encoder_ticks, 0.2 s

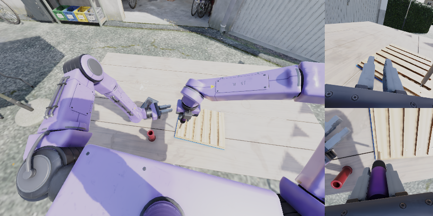R joints 126 21 57 120 94 70 59, 371 -38 968, 0 0 -100, 7 -100 0, 30. L joints 102 20 16 109 -95 79 145, 464 48 870, 49 -86 -12, -87 -49 0, 20. Torso joints 768. Base. Camera 116 15 1468, 49 11 -86, 22 -97 0
3483,2288,2695,3416,3113,2846,2724,30,3205,2279,2226,3293,972,2943,3697,20,768,0,0,2048

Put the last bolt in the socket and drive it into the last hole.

3485,2300,2688,3452,3101,2834,2751,21,3205,2280,2226,3292,971,2943,3697,20,768,0,0,2048
